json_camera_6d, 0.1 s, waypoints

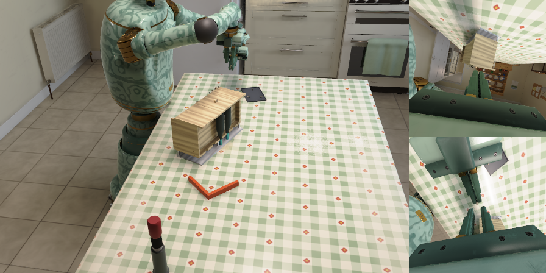R 113 -343 1884, 3 84 54, 96 13 -25, 16. L 122 -318 1925, -25 79 -56, 96 12 -26, 2. Base. Camera 1723, -4 -84 -54
{"right": {"position": [0.113, -0.343, 1.884], "rotation": [0.284, -0.520, 0.806, 0.959, 0.130, -0.254], "gripper": 0.016}, "left": {"position": [0.122, -0.318, 1.925], "rotation": [0.137, 0.606, 0.784, 0.959, 0.117, -0.257], "gripper": 0.002}, "base": [0.000, 0.000, 0.000]}

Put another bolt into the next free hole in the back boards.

{"right": {"position": [0.115, -0.343, 1.887], "rotation": [0.290, -0.521, 0.803, 0.956, 0.124, -0.265], "gripper": 0.016}, "left": {"position": [0.122, -0.318, 1.925], "rotation": [0.126, 0.605, 0.786, 0.960, 0.126, -0.250], "gripper": 0.000}, "base": [0.000, 0.000, 0.000]}
